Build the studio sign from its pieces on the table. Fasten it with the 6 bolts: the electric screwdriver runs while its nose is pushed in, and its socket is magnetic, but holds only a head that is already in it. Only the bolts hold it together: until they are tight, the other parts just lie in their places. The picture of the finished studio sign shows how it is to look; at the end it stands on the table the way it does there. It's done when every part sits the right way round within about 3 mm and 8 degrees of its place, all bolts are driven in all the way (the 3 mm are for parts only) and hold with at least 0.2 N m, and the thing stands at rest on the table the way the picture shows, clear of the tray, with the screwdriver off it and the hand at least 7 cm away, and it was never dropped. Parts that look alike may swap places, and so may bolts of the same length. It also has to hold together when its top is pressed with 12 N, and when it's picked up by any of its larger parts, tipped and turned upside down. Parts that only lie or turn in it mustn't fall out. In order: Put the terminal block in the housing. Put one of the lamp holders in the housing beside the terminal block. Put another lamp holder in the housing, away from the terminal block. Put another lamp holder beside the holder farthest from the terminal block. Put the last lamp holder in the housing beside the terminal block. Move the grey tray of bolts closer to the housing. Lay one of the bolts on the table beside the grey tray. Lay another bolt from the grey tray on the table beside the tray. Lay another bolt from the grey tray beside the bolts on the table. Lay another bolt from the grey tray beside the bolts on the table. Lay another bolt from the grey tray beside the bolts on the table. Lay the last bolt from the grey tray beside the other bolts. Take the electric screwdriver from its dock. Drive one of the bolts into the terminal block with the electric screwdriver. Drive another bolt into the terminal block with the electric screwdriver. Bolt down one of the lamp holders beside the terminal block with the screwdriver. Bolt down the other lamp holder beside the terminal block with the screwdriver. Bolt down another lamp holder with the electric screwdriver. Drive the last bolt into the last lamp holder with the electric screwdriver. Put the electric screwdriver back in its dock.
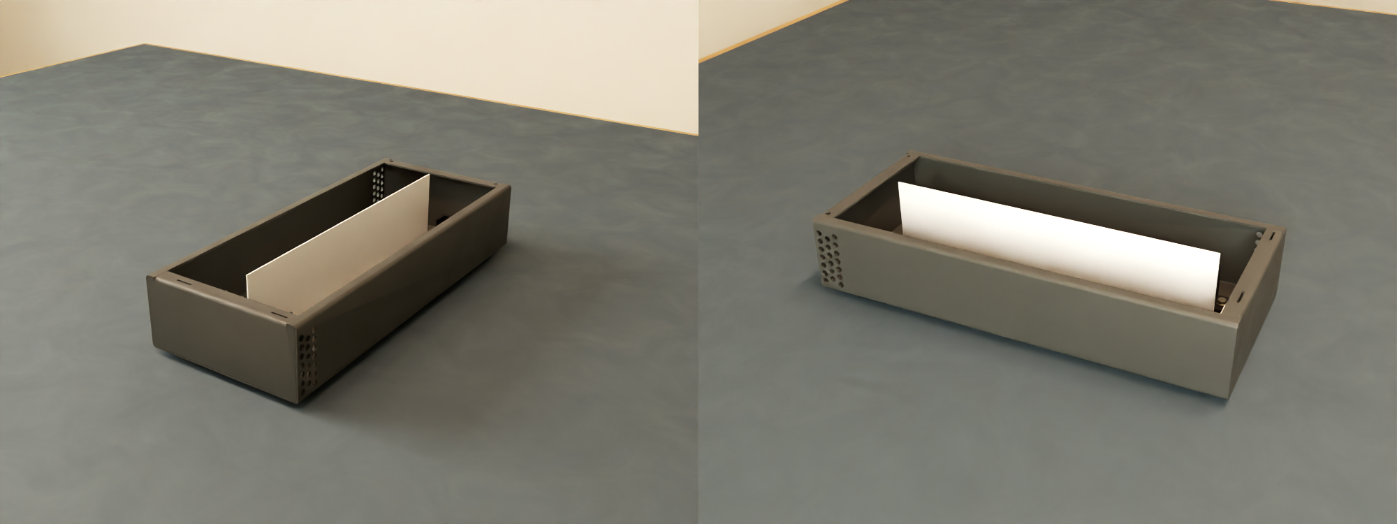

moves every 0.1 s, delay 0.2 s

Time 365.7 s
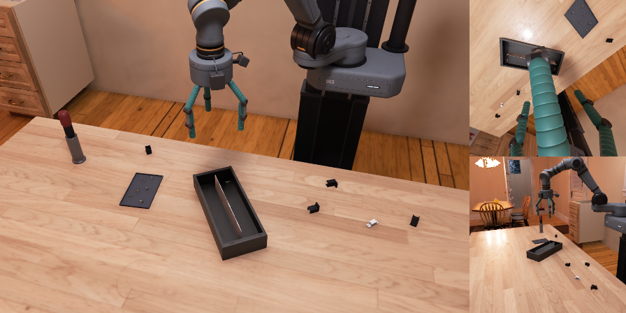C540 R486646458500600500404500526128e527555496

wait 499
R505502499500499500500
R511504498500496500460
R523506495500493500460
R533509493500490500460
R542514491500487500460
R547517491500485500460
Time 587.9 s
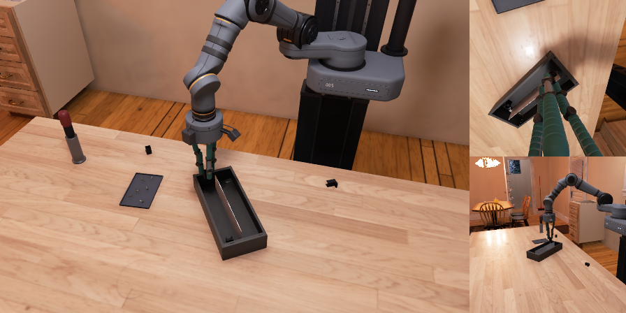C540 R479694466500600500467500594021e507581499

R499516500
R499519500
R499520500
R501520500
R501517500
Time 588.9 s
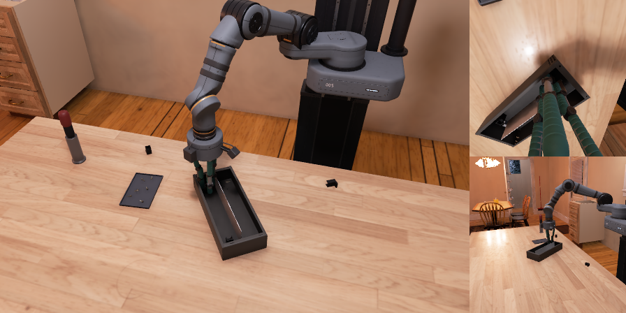C540 R478709466500600500467500594021e504591495

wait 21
R500501500
hold
R500502500
R500502500
R500502501
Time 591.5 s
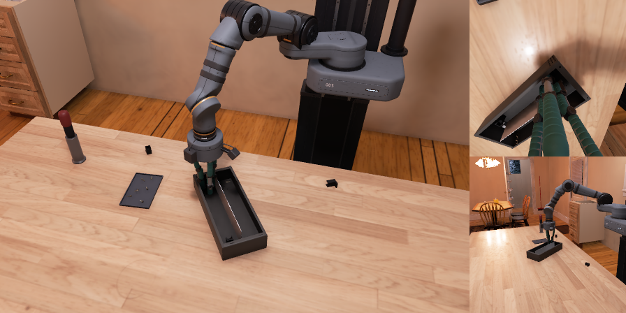C540 R478710466500600500467500594021e504591495

R500502501
R500502501
R500502500
R500503500
hold
R500500500
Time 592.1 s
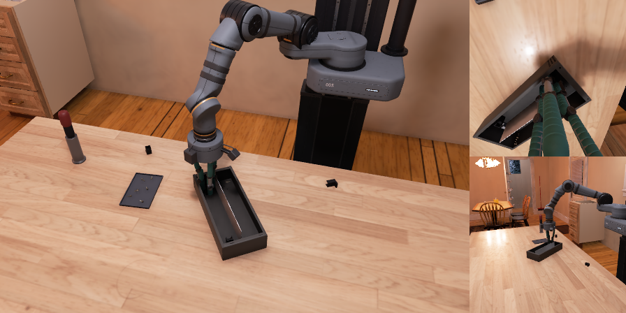C540 R478711467500600500467500594021e504592495

hold
hold
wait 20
R500500500500500500515
R500500501500500500504
hold
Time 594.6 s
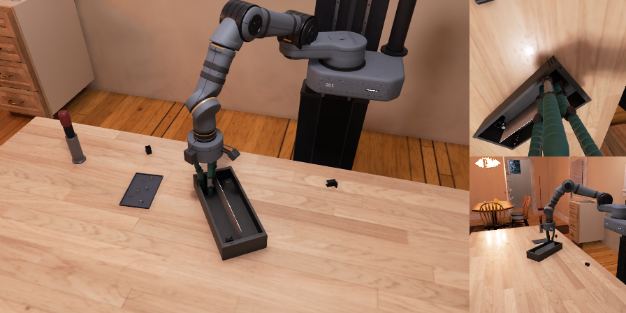C540 R478711467500600500467500594021e504592495

hold
hold
hold
hold
hold
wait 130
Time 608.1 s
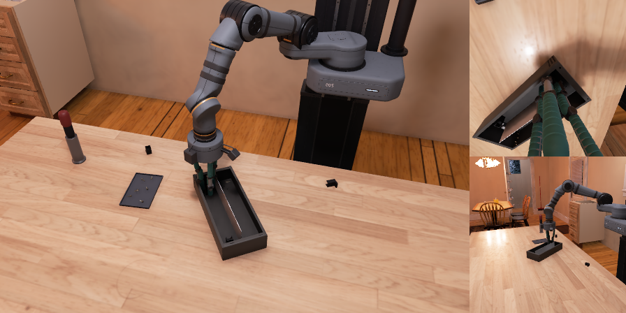C540 R478711467500600500467500594025e504592495

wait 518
R500498500
R499495500
R499488499
R500482498
R501478499
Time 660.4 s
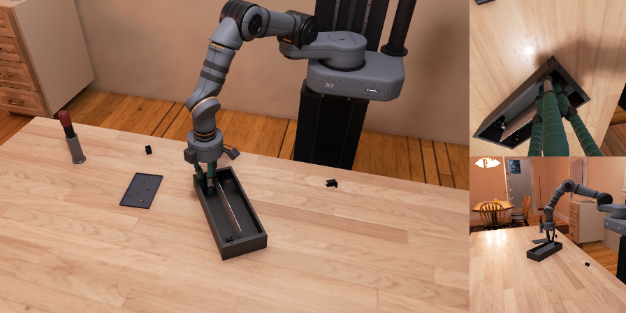C540 R478710467500600500467500594025e504591496

R503475500500501499515
R509475501500505499500
R516478502501509498500
R529484503502515497500
R540491504502520496500
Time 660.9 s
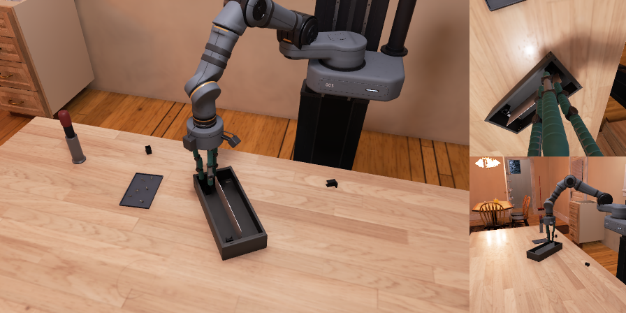C540 R481697467500600500471500596037e508580499

R547496506502523496500
R550498507503526496500
R553501506504527495500
R556504505504527495500e522494496
R556506506504527495500
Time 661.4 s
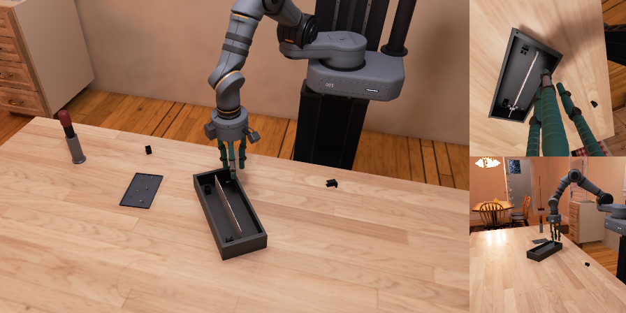C540 R501693469506600502507498600040e517573499

R554507508505527495500
R553508509505527495500
R552508508506527496500
R551508507506526496500
R552511505506526496500
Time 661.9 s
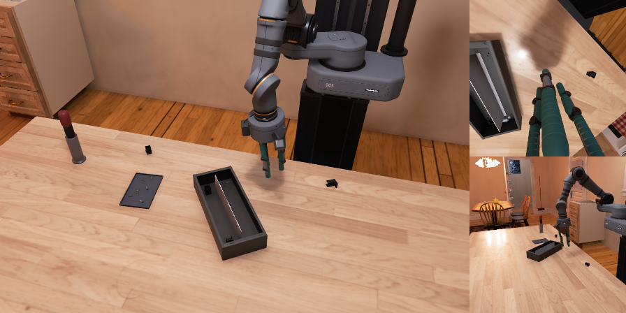C540 R533697473516599504558487581040e531571494

R553513505507526496500
R553514506507525496500
R548513506506522496500e526513497
R540511506505519497500
R528507504504513497500
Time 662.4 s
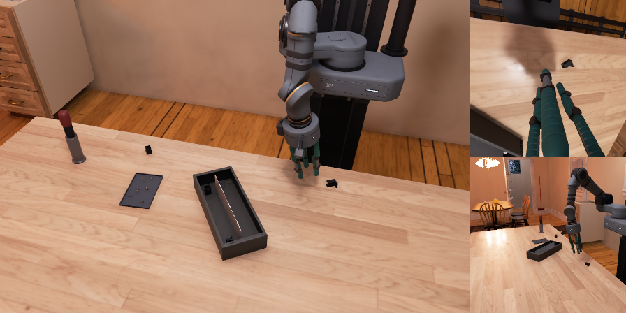C540 R558702476523597507585476547040e543574488

R517504501503508498500
R507503500
R502501499500501499500
R500500499
R500500500
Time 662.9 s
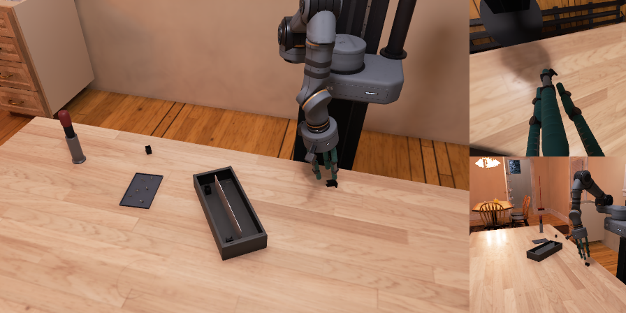C540 R572706478527596508592472525040e551578487

hold
hold
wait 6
R500501500
R501503500
R502506500500500500486
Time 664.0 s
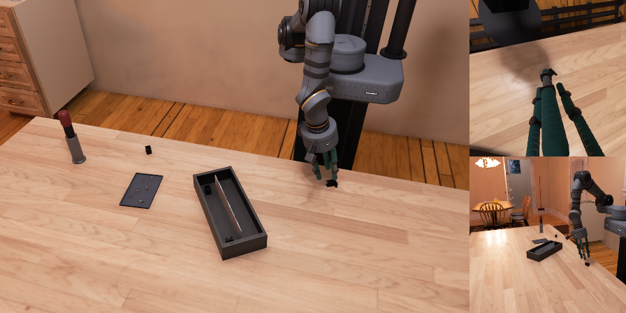C540 R572706478528596508592471525040e550578487

R503508500
R503511500
R503513500
R504514500
R504512500
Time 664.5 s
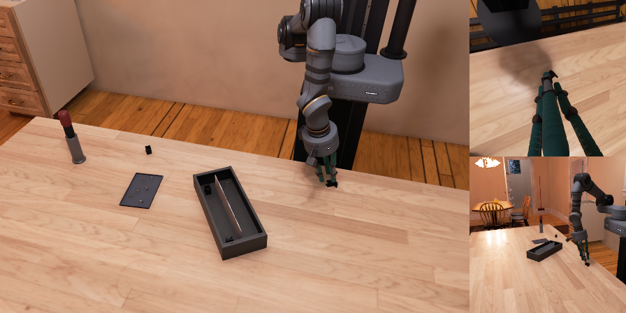C540 R573711478528596508592471525026e552583486

R503509500
R501506501
R500503500
R500501500
hold
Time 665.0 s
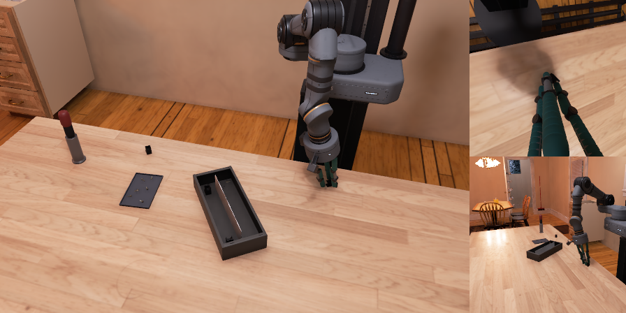C540 R574716478528596508592471525026e553588485

hold
R500500500500500500486
hold
hold
hold
hold
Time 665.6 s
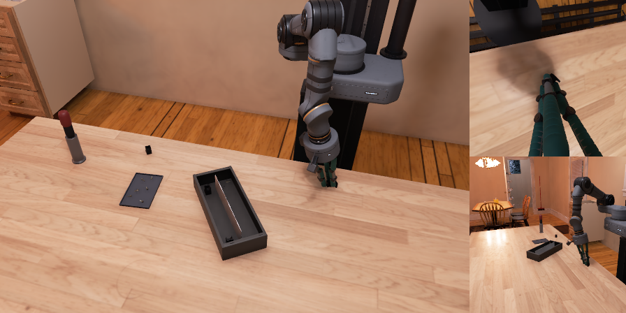C540 R574716478528596508592471525018e553588485

hold
R500500500500500500505
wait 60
R500497500
R500494500500499500500
R501491499499494498500
R503488497498488495500
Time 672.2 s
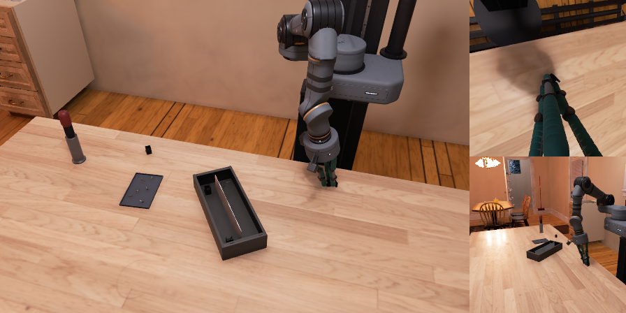C540 R574715478528596508592471526017e553586485

R506487494496479491500
R508489490494470488500
R510493488491464485500
R511496487489461483500
R511497488487460481500
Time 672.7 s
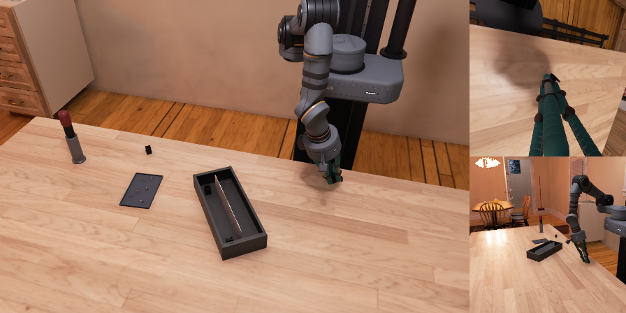C540 R577709475537592513571463559017e550585484

R511497488486461480500
R511498487484462479500
R511498487482463477500
R512498488480465476500
R512499488479467475500e493530489
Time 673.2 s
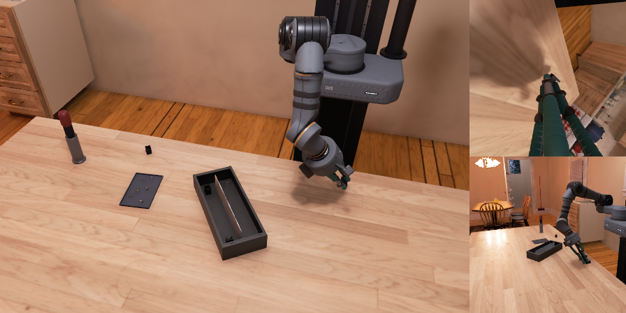C540 R584708468557578527490474596017e544597475

R512499488478468475500
R512499488477469474500
R512499487475471473500
R513501488474472472500
R513501488473474472500
